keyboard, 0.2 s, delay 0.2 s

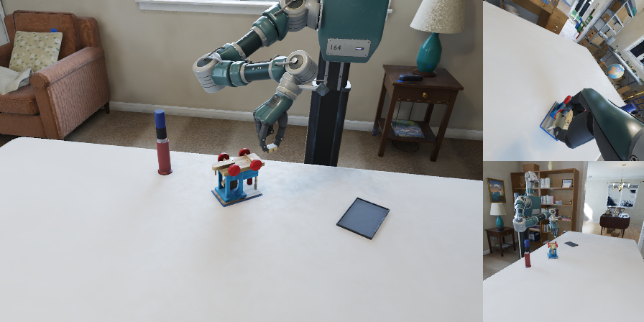R 88 498 924, 0 100 0, -82 0 -57, 14, tips 15 27 124, 15 67 125, 6 45 63, -10 43 56, -22 42 51. Base. Camera 662, 1 51 86, 100 -1 0

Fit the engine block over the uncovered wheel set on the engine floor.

> a15 f1 w5 e2 x14
